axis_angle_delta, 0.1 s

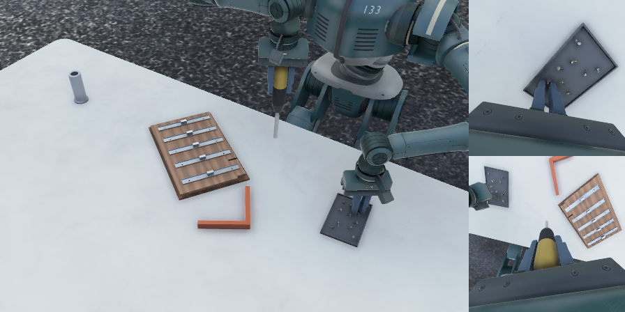R 420 -40 1048, -1 0 -100, 50 -87 0, 33. L 432 222 775, 0 0 -100, 56 -83 0, 9. Base. Camera 1266 364 1692, -62 -39 -68, -54 84 1

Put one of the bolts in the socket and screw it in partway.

right position: 0.0 0.0 0.1; rotation: 0.99 -0.06 0.16 0.2; gripper: 0.0
left rotation: -0.20 -0.83 0.52 0.1; gripper: 0.9
base: 0.0 0.0 0.0
